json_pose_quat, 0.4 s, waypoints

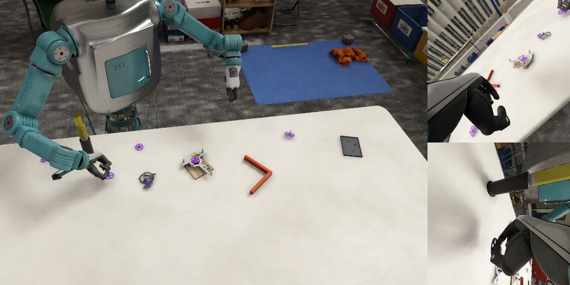R 410 -300 803, 48 31 -82, -68 73 -12, 0, tips 17 38 106, 19 52 108, 6 44 67. L 483 253 912, 0 0 -100, -82 58 0, 9, tips 18 -30 106, 18 -65 108, 6 -43 74. Base. Camera 1258 -635 1876, -48 50 -72, 69 72 4
{"right": {"position": [0.410, -0.300, 0.803], "rotation": [0.294, -0.365, 0.882, 0.055], "gripper": 0.000, "thumb": [0.017, 0.038, 0.106], "index": [0.019, 0.052, 0.108], "middle": [0.006, 0.044, 0.067]}, "left": {"position": [0.483, 0.253, 0.912], "rotation": [0.001, 0.461, -0.887, 0.001], "gripper": 0.009, "thumb": [0.018, -0.030, 0.106], "index": [0.018, -0.065, 0.108], "middle": [0.006, -0.043, 0.074]}, "base": [0.000, 0.000, 0.000]}

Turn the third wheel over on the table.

{"right": {"position": [0.443, -0.297, 0.876], "rotation": [0.288, -0.243, 0.926, 0.015], "thumb": [0.017, 0.041, 0.105], "index": [0.019, 0.050, 0.107]}, "left": {"rotation": [0.001, 0.461, -0.888, 0.001], "index": [0.018, -0.064, 0.107]}}
